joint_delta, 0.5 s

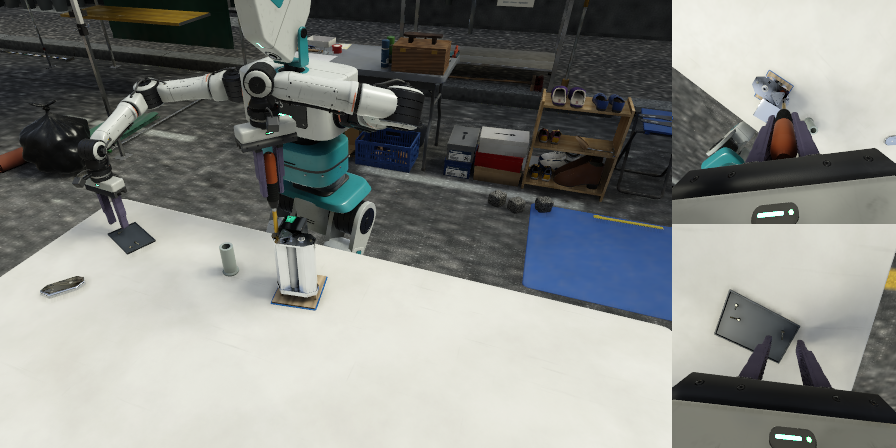R joints 78 65 -92 82 -93 76 11, 480 -443 42, 0 0 -100, 11 -99 0, 46. L joints 121 43 -95 103 -65 101 -58, 416 191 329, 1 0 -100, 88 -48 1, 29. Torso joints 338. Base. Camera 1114 838 887, -68 -45 -58, -54 84 -2

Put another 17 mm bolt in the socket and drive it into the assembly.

R500499500498500501500500 L492504497507494492501490 B500500500
